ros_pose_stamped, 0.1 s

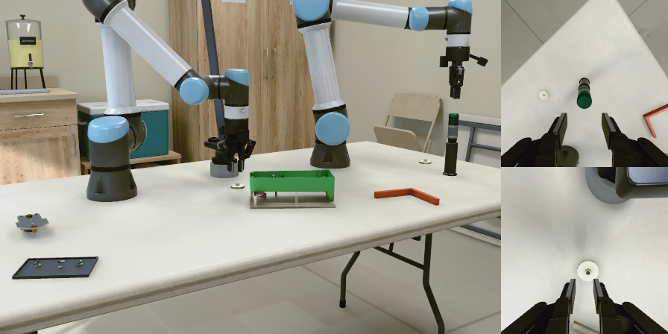R 174 -52 75, -2 -2 -100, 2 100 -2, 26. L 408 669 288, 0 1 -100, 77 -64 -1, 50. Camera 1699 -909 452, -84 50 -21, 51 86 0
right_pose: {position: {x: 0.1741, y: -0.0525, z: 0.0750}, orientation: {x: -0.009, y: -1.000, z: 0.010, w: 0.007}}
right_gripper: {position: 0.0260}
left_pose: {position: {x: 0.4078, y: 0.6690, z: 0.2882}, orientation: {x: -0.906, y: -0.422, z: -0.005, w: 0.006}}
left_gripper: {position: 0.0501}

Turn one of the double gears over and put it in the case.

right_pose: {position: {x: 0.1711, y: -0.0476, z: 0.0740}, orientation: {x: 0.000, y: -1.000, z: 0.001, w: -0.003}}
left_pose: {position: {x: 0.4078, y: 0.6690, z: 0.2882}, orientation: {x: -0.907, y: -0.422, z: -0.006, w: 0.005}}
